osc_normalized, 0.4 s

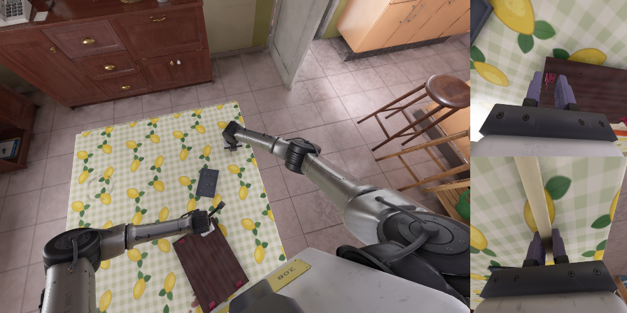R 551 -197 28, 0 0 -100, -33 -94 0, 15. L 269 88 46, 0 -1 -100, -100 -7 0, 26. Base. Camera 209 -27 873, 32 -17 -93, -48 -88 0

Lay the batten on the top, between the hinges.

[0.010, 0.006, 0.406, 0.000, 0.000, 0.000, 0.99, 0.008, -0.002, 0.236, 0.000, 0.000, 0.000, 0.45, 0.000, 0.000, 0.000]
